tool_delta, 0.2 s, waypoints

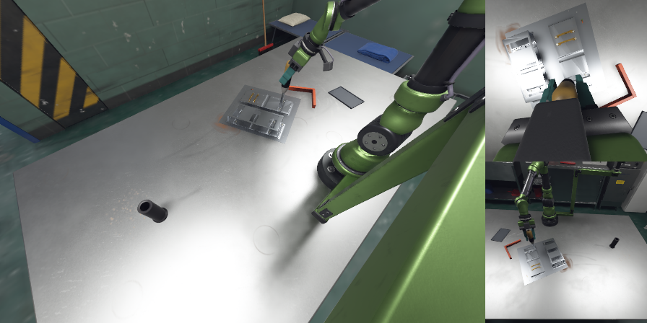R 170 368 615, -35 91 21, 50 0 86, 37. Camera 531, 0 85 52, 100 0 0

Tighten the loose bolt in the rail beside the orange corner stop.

R497500502500500500490
